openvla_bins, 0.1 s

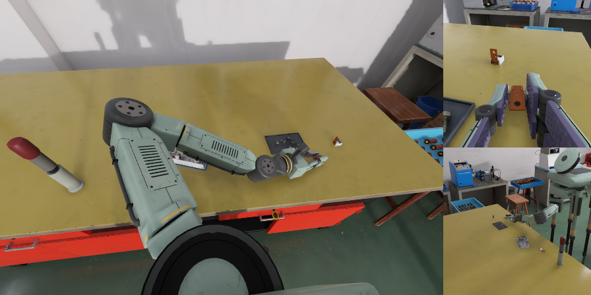R 333 36 613, 89 -11 43, 37 72 -59, 21. Base. Camera 541, 0 -63 -77

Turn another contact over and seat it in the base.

123 123 125 125 122 134 24 128 128 128
